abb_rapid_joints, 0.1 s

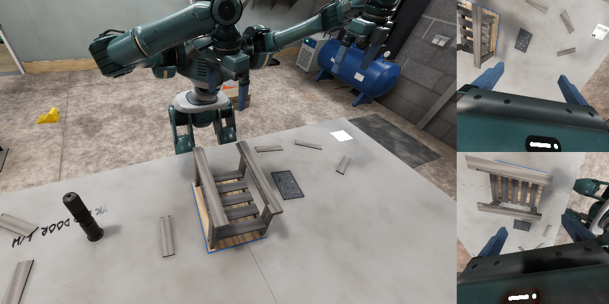R joints 109 30 -73 88 -70 111 -42, 443 -117 438, 0 10 -100, -95 -30 -2, 110. L joints 130 34 -101 63 -65 115 -148, 495 259 512, 0 0 -100, -1 100 0, 110. Torso joints 398. Base. Camera 918 -358 735, -63 36 -69, 41 91 10
T_ROB_R: MoveAbsJ [108.7,30.3,-73.0,88.0,-70.1,111.2,-42.0], vmax, fine, tool0;
T_ROB_R: g_MoveTo 110.0;
T_ROB_L: MoveAbsJ [130.4,33.8,-101.3,63.3,-64.5,115.1,-148.0], vmax, fine, tool0;
T_ROB_L: g_MoveTo 110.0;
Set_torso [398.4];
Set_base [0.0,0.0,0.0];

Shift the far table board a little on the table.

T_ROB_R: MoveAbsJ [107.2,29.3,-74.5,82.3,-74.4,110.2,-24.7], vmax, fine, tool0;
T_ROB_L: MoveAbsJ [130.6,33.4,-101.2,62.6,-64.5,115.5,-148.3], vmax, fine, tool0;
Set_torso [395.3];
Set_base [-0.1,-0.2,0.0];
